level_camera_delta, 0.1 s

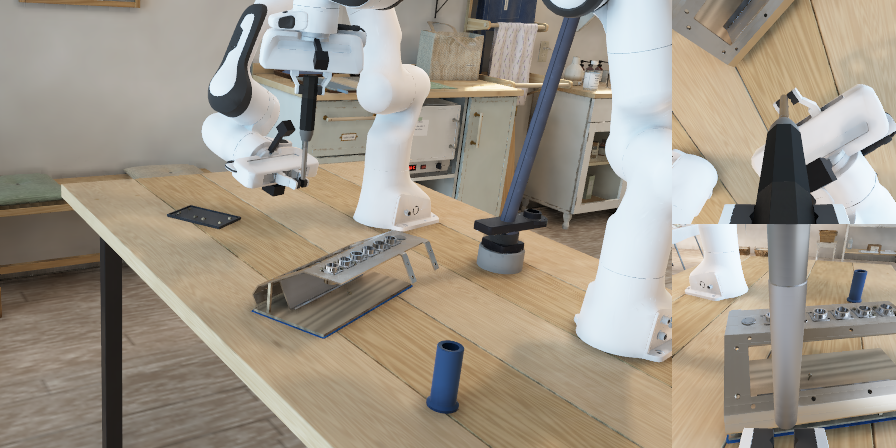R -43 422 1542, 73 21 -65, -67 0 -74, 10. L -32 226 1532, 0 100 1, -98 0 -20, 28. Camera 595, 3 31 95, 100 -8 0

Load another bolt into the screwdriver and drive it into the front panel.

R498500502 L500497500500500500472
